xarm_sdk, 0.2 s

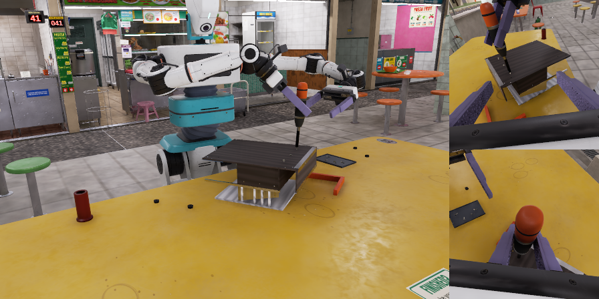R 592 151 273, 32 61 -72, 88 -47 -2, 34. L 486 286 238, 20 -91 -36, -98 -21 0, 128. Base. Camera 1543 -577 500, -87 40 -29, 42 91 -4
right.set_servo_cartesian([591.8, 151.0, 272.9, -178.8, -43.8, 61.0])
right.set_gripper_position(226)
left.set_servo_cartesian([486.3, 285.8, 237.9, 179.7, -68.9, -77.6])
left.set_gripper_position(849)
base.move(0.0, 0.0, 0.0)

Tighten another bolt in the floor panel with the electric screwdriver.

right.set_servo_cartesian([592.6, 150.5, 271.9, -178.8, -43.8, 60.9])
right.set_gripper_position(0)
left.set_servo_cartesian([486.0, 285.7, 238.2, 179.8, -68.9, -77.7])
